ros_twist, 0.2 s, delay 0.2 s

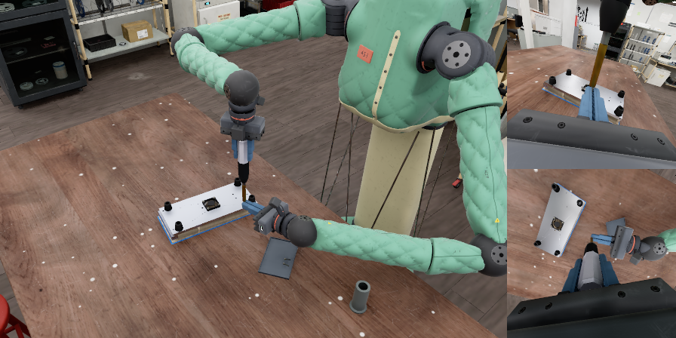R 687 1 340, 0 0 -100, -56 83 0, 29. L 683 10 151, 20 -97 -13, -98 -20 0, 2. Base. Camera 1261 790 1061, -48 -62 -62, -79 61 0

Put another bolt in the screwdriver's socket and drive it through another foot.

right_twist: {linear: {x: -0.004, y: -0.013, z: 0.000}, angular: {x: -0.03, y: 0.02, z: -0.93}}
right_gripper: {position: 0.019}
left_twist: {linear: {x: 0.000, y: 0.000, z: 0.000}, angular: {x: 0.00, y: 0.00, z: 0.00}}
left_gripper: {position: 0.000}
cmd_vel: {linear: {x: 0.000, y: 0.000}, angular: {z: 0.00}}
